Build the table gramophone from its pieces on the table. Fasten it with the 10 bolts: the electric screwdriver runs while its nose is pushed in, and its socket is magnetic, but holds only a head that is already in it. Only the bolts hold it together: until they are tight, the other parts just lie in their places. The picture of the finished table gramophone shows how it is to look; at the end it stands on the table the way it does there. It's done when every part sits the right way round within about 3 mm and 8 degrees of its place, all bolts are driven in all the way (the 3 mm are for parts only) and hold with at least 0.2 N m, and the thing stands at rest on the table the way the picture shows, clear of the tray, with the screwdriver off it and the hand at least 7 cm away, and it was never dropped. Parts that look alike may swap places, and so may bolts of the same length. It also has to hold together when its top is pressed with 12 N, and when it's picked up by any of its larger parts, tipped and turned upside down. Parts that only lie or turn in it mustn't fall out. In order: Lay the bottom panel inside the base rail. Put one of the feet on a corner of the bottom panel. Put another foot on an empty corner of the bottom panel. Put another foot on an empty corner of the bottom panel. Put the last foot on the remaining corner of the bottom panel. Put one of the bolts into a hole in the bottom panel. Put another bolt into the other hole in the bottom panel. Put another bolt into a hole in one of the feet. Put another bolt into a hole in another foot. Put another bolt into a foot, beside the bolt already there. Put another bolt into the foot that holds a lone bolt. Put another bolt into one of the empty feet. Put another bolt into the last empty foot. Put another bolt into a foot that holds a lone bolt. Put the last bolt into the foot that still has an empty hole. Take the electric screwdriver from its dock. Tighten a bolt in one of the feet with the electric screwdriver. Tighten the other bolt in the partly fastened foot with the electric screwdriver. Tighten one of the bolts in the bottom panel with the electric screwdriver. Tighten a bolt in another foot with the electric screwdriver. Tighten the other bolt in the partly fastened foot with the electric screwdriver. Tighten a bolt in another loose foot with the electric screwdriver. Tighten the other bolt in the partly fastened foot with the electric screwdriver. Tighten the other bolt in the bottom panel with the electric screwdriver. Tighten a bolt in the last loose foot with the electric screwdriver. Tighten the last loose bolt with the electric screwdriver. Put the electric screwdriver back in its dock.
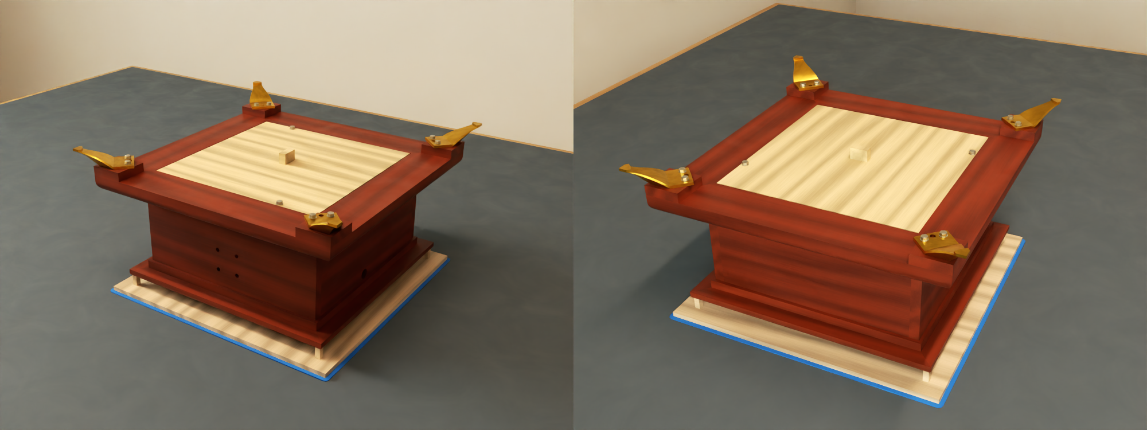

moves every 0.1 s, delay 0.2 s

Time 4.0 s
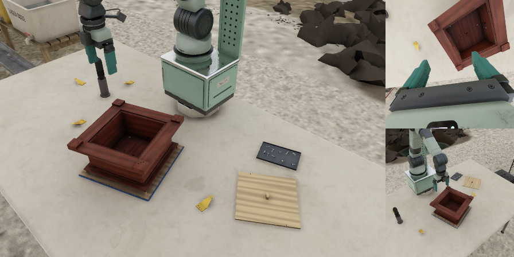C540 R431624466500600500573500432094e482528518

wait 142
R500500500500500500460
R503502498500500500460
R507505496500499500460
R514511493500498500500
R522516490500497500460
R531521486500496500472
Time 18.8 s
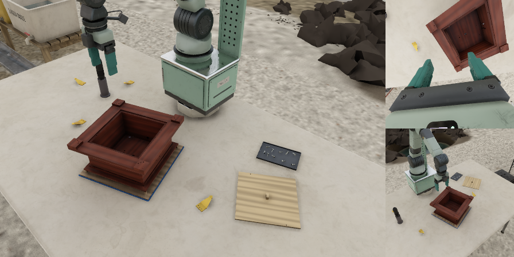C540 R434626465500600500574500433064e482528518

R537524484500494500500
R540525482500494500500
R541525480500495500500
R542524479500495500500
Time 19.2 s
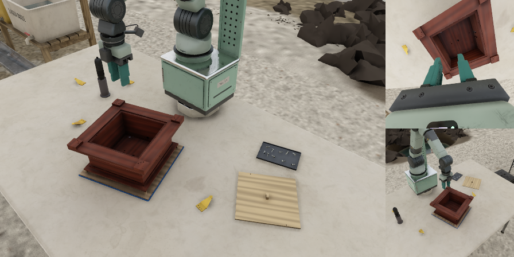C540 R449636458500600500579500439036e484529513

R542522478500495500500
R542522479499495500500
R543522480499495499500
R543521481500495499500
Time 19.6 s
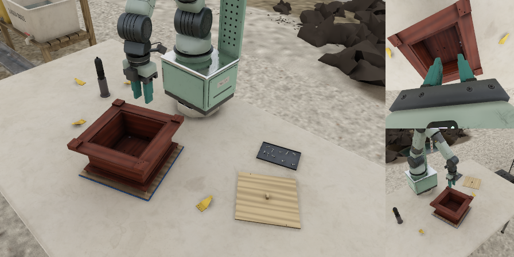C540 R468647449500600500583500445036e487532505

R545521480500495500500
R545521480500495500500
R545521479499495500500
R543521480499496500500
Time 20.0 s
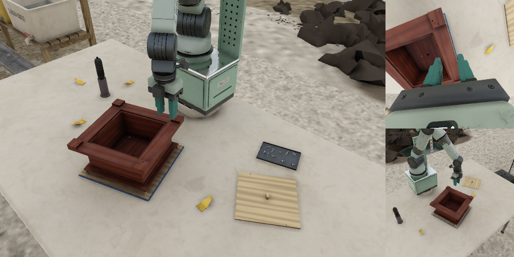C540 R487656441500600501587500451036e492536494

R543521481500496500500
R544522480500495500500
R543522478500495499500
R543521478500496499500
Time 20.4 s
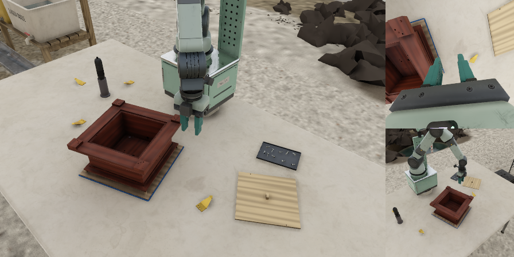C540 R506665432500600500590501457036e500543483

R542520479499496500500
R543521479499495500500
R543522478500495500500
R543522479500495500500
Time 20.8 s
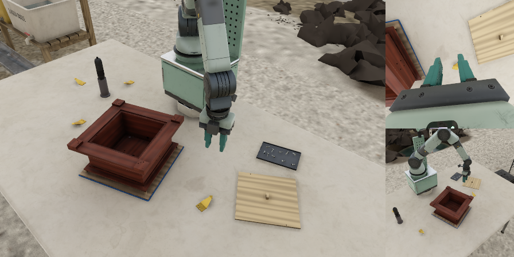C540 R525675423500600500593500463036e510553473

R544522480499495500500
R544522480499495499500
R544522480500495499500
R543523480500495500500
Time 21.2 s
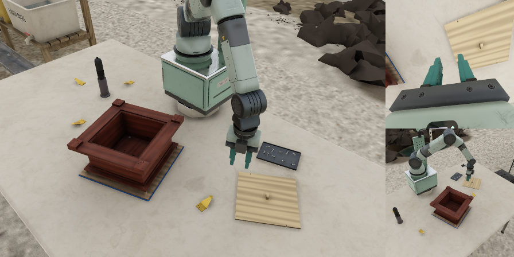C540 R544684414500600500596500471036e522566465

R541524481499495500500
R531524485499496500500
R519522490500497500500
R510517495
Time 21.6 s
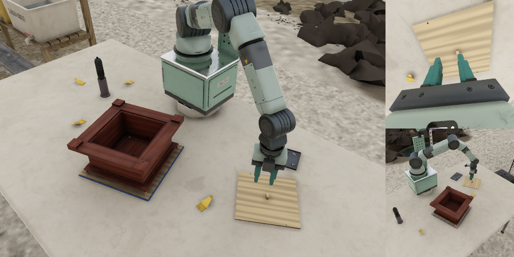C540 R561695406500600500597501477036e532582459

R504509499
R500503500
hold
hold
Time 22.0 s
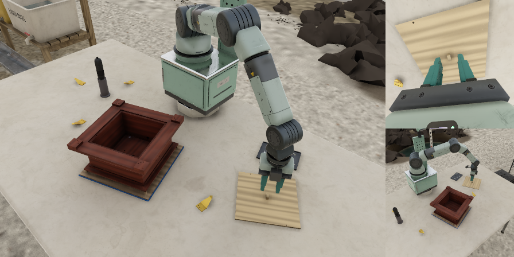C540 R564699405500600501598500479036e534587458

hold
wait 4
R500501500500499500490
R500504499
R499505499
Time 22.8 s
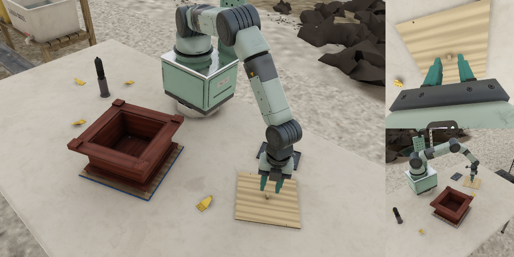C540 R563700405500600500598500479036e534587458

R499506499
R499506499499499500500
R499506499
R500505499500499500500
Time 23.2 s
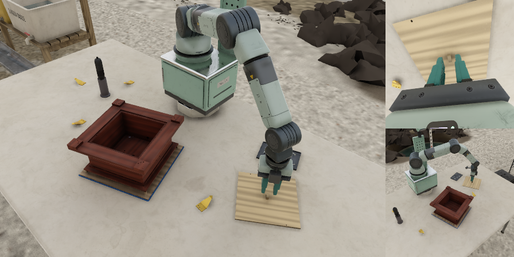C540 R563702404500600500598500480026e534589458

R500505499
R500506499500499500500
R499506499
R499506499500499500500
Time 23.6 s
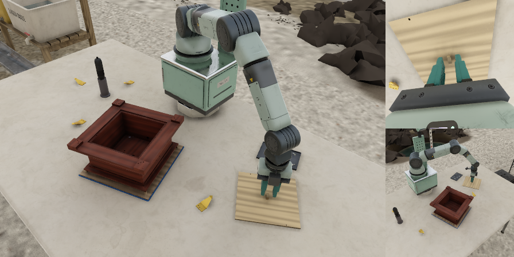C540 R563704404500600500598500481026e534591457

R499506499
R500506499
R500505499
R500504500
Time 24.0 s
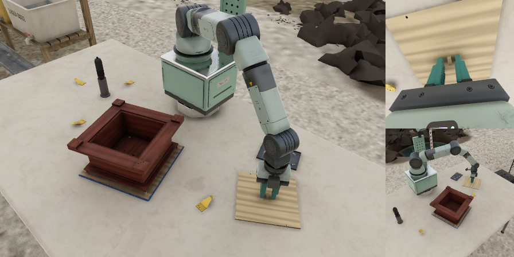C540 R563707404500600500598500482026e534593456

R500503500
R500502500
R500502500
R500502500
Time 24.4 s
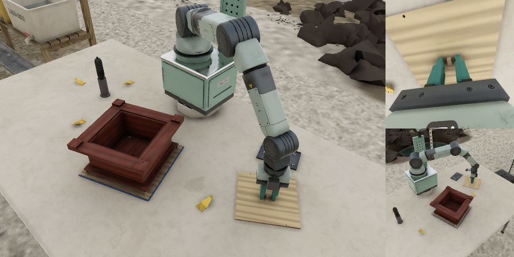C540 R563708403500600500598500482026e534594456

R500502500
R500500500
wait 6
R499499500
R499499500500500500474
hold
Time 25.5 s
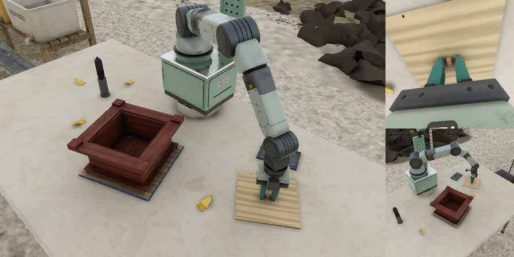C540 R563708404500600500598500482026e534594456

hold
hold
hold
hold
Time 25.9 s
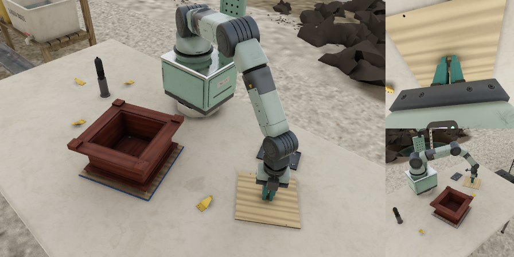C540 R563708403500600500598500482007e534594456

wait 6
R500499500
R500497501
R501494501
R500490500
R495477501500502500500
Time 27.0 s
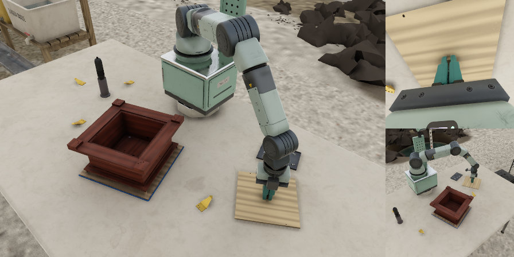C540 R563707404500600500598500482007e534593456

R489461503500506499500
R479456506500512500500
R470460510501516500500
R464464514501518500500
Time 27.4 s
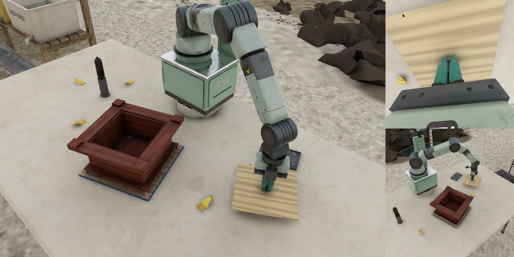C540 R558693405500600500596500473007e530580459

R460468516500519500500
R459474517500519500500
R455476517501519500500
R456481517501518500500
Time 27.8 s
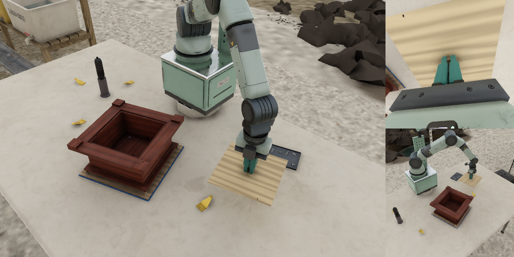C540 R541680412500600499585499447007e521563466

R455484518500518501500
R454487518500519501500
R452488518501519500500
R453489518501518500500
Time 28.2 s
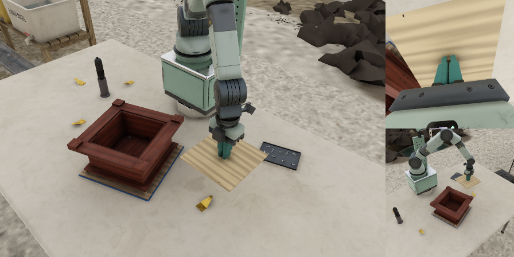C540 R521672419500600500567500426007e513553473

R453490519500518500500
R453491519500518500500
R453493519500519500500
R453494518500519500500
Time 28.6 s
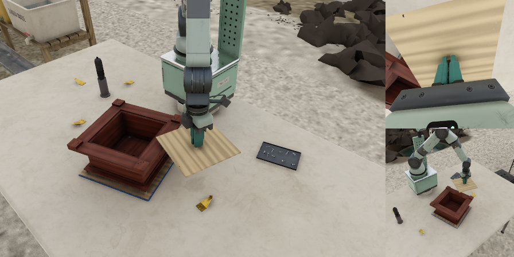C540 R500668427500600500544500410007e503546479

R453495519500519500500
R452496519501519501500
R454499518501519501500
R455500517500520500500
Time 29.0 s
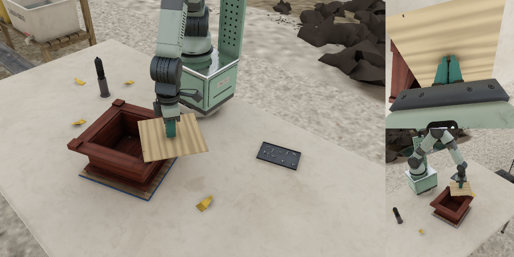C540 R479666435500600500516500401007e495543483

R454499517500520500500
R454499517500521500500
R455501517500522501500
R461503514500520501500
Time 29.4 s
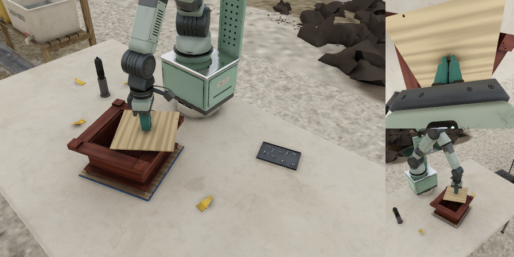C540 R459666443500600500485500401007e486543485

R469504512500518500500
R481505508500511500500
R493504503500504500500
R498503501
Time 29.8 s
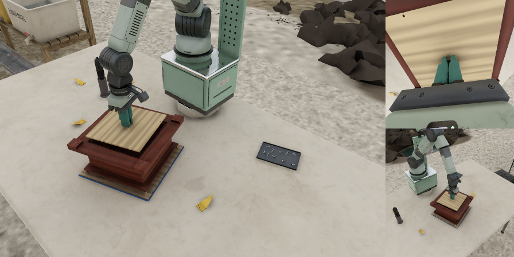C540 R446668448500600500461500408007e480545485

hold
hold
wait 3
R501502499499500501500
R503507497499500502500
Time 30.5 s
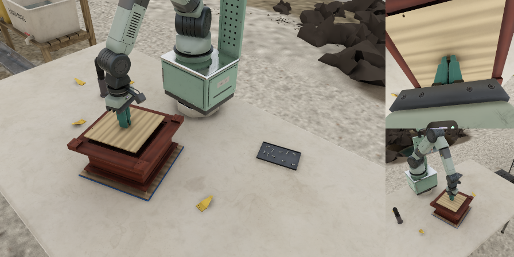C540 R445668448500600500460500408007e480545485

R504510496499500502500
R503509498
R502506500
R500505500
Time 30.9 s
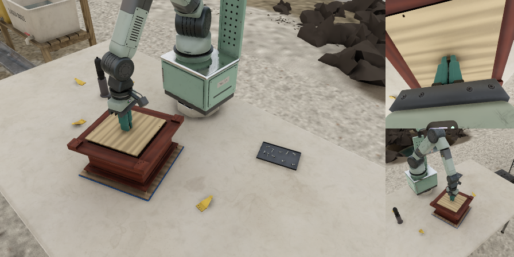C540 R447672447498600499460498408007e480547483

R500504500
R502502501
R504501501
R505501501
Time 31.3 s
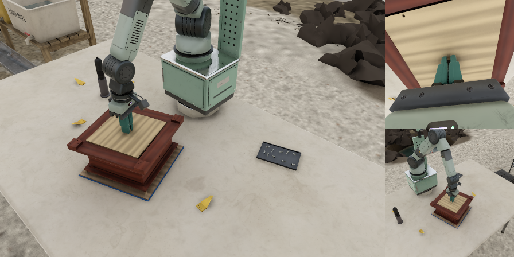C540 R447673447498600499460498408007e480548482

R504501501
R503502502
R503503502501500498500
R503503502
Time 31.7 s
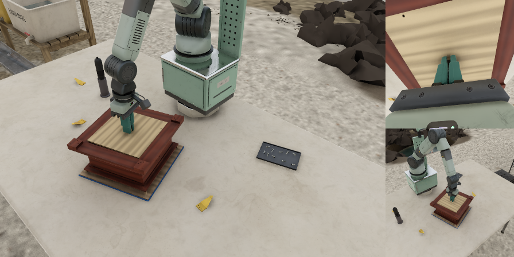C540 R448674447497600498460497408007e481547482

R502503501501500498500
R501504501501500498500
R500503500
hold
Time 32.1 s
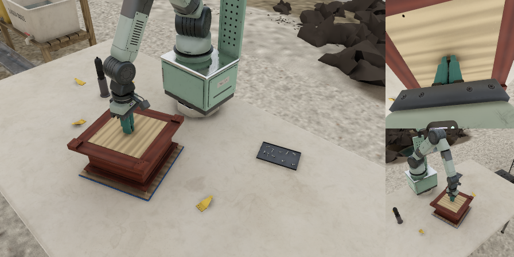C540 R448675447500600499460499408007e479548482

R499502500
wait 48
R500501500
R500501500500500500515
R500500500500500500509
hold
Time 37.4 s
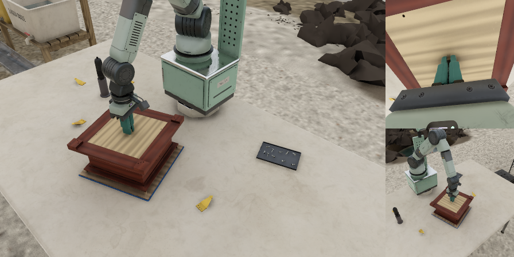C540 R448675447500600500460500408007e479549481

R500500500
hold
hold
R500500500500500500504
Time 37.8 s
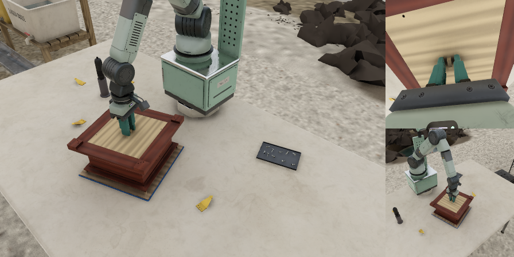C540 R448675447500600500460500408022e479549481

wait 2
R500499500
R499497500
R499494500
R499491500500500500530
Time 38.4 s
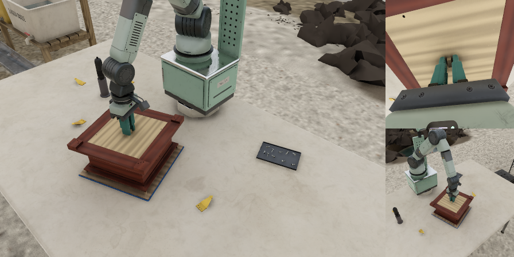C540 R448674447500600500460500408016e479548482

R491489503500495500500
R478488507500488500500
R466491513500482500500
R458495517500478500500
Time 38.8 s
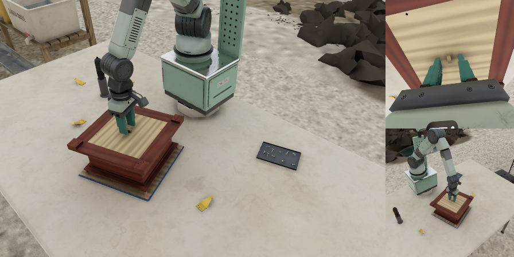C540 R445670448500600500465500406046e477546485

R454498521500477500500
R455501523500478500500
R457505524500478500500
R457508526500477500500
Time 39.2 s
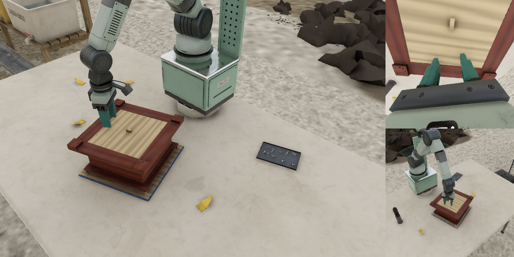C540 R427668456500600500496500400046e464547491

R460508528500478500500
R460510532500478500500
R462511534500478500500
R465513535500477501500
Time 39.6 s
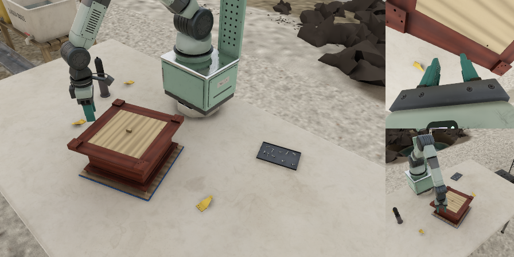C540 R408672468500600500530500404046e450552500

R469516535500477501500
R472521538500478500500
R476525538500478500500
R479528537500478500500
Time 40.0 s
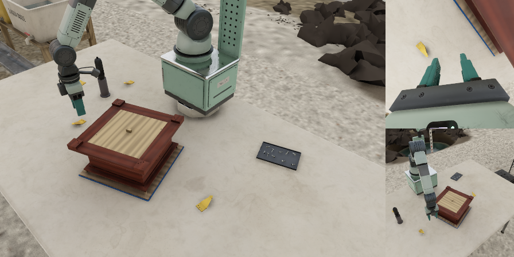C540 R394678483500600500560500420046e438558510

R482532534500479500500
R486536531500480501500
R492535522500485501500
R496531511500492500500
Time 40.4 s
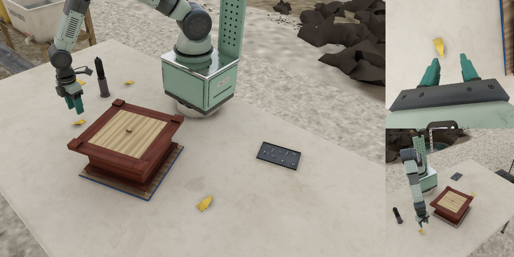C540 R385691498501600500582499443046e427568520

R499523504500496500500
R500513501
hold
hold
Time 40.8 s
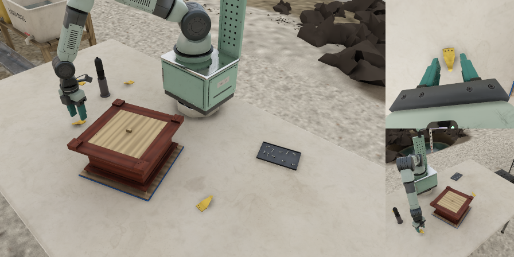C540 R383703503500600500589500454046e422576522

hold
R500500500
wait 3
R500502500500502500500
R500504500500503500500
R500506501500503500500
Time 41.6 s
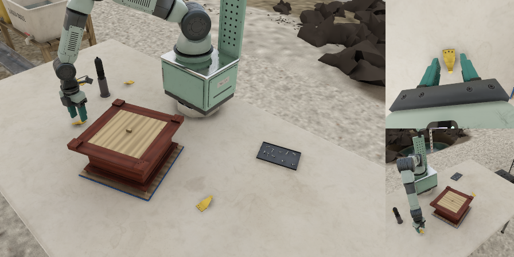C540 R383704503500600500589500453046e422576521

R500506501500503500500
R500506501500503500500
R500506500500504500500
R501506500500504500500
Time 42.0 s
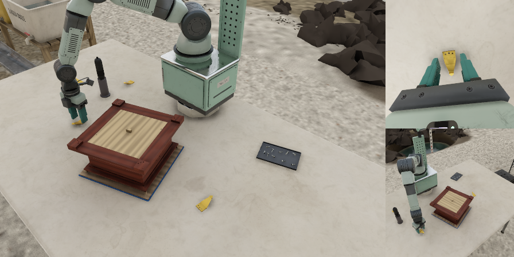C540 R383706503500600500586500449046e421578521

R500505500
R500505501500501500500
R499504500
R500504500
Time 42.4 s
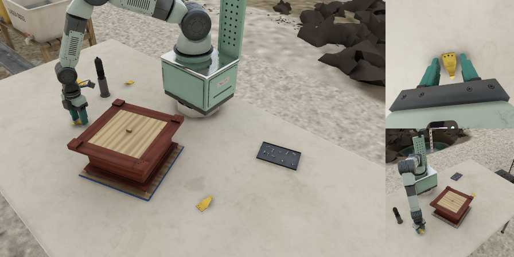C540 R383709503500600500584500446046e421580520

R500503500
R500502500
R500503500
R500500500
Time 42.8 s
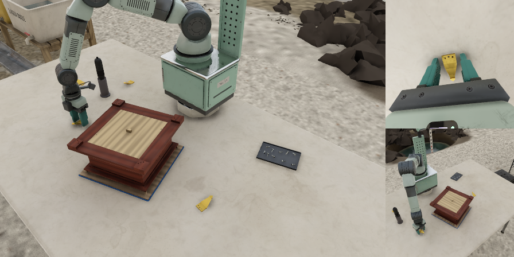C540 R383710503500600500584500445046e421580520

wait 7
R500500500500500500460
R500500500500500500460
R500500500500500500460
R500500500500500500462
hold
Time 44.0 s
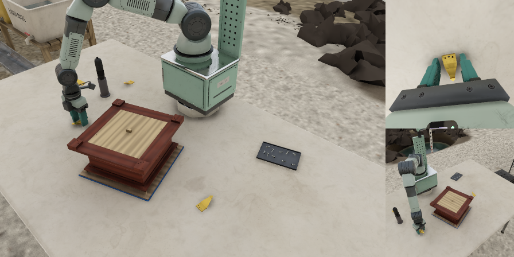C540 R383710503500600500584500445030e421580520

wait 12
R500499500
R500497500
R500494500
R500490500
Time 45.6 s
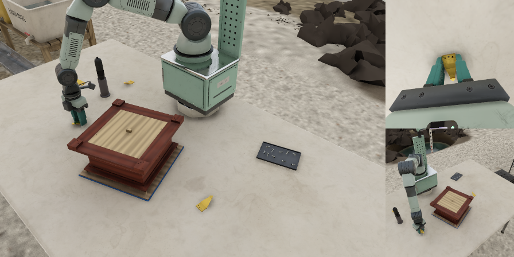C540 R383709503500600500584500445028e421580520

R501477497500501500500
R503462493500502500500
R506456486500504500500
R508456478500507500500
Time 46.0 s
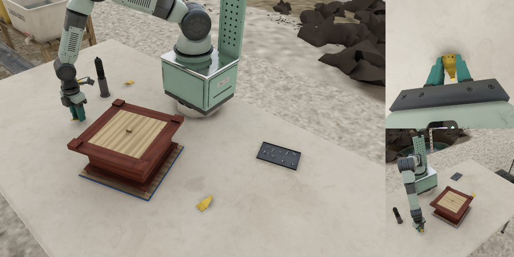C540 R384699502500600500583500444028e424572520

R509461470500508499500
R511466464500509499500
R512470460500509500500
R513474458500509500500
